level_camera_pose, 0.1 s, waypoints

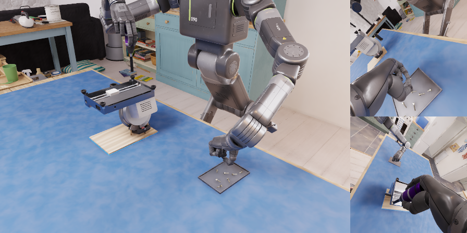R -171 277 1085, 4 100 0, 42 -1 -91, 28, tips 16 27 125, 23 71 125, 5 70 125, -10 43 56, -22 42 51. L 166 593 752, -1 100 3, 41 3 -91, 0, tips 18 -41 105, 19 -54 107, 6 -45 65, -10 -42 58, -22 -41 52. Base. Camera 621, 0 49 87, 100 0 0
R457569521504600500542499409028t500500500i500500500m500500500r500500500l500500500 L541648438499600503541503409000t500500500i500500500m500500500r500500500l500500500 B500500500

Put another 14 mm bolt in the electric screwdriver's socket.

R457569521504600500542499409014t502532488i499483495m501485494r500500501 Lt500499499i500502499m500501501r500500499l501500499
